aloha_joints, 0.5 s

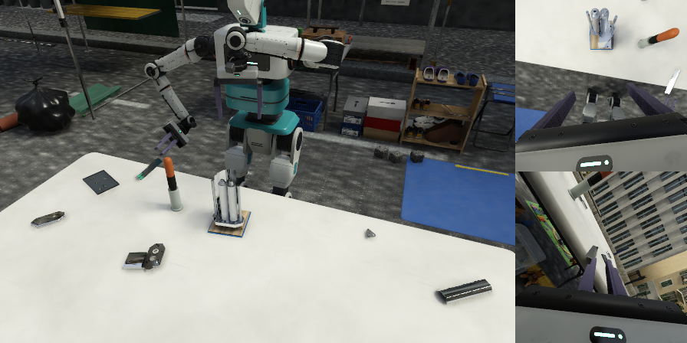R joints 16 69 -101 104 98 85 91, 352 -365 36, 100 1 -6, 6 -58 81, 22. L joints 111 28 -88 94 -71 100 -93, 442 103 340, 0 -1 -100, 32 -95 1, 126. Torso joints 374. Base. Camera 1451 604 887, -75 -33 -58, -39 92 -2
[1.929, 0.493, -1.534, 1.644, -1.233, 1.748, -1.625, 0.98, 0.277, 1.197, -1.771, 1.811, 1.705, 1.476, 1.585, 0.18, 0.374, 0.000, 0.000, 0.000]

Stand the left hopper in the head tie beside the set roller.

[1.936, 0.490, -1.531, 1.635, -1.227, 1.756, -1.628, 0.98, 0.305, 1.084, -1.789, 1.642, 1.701, 1.518, 1.646, 0.18, 0.370, 0.000, 0.000, 0.000]
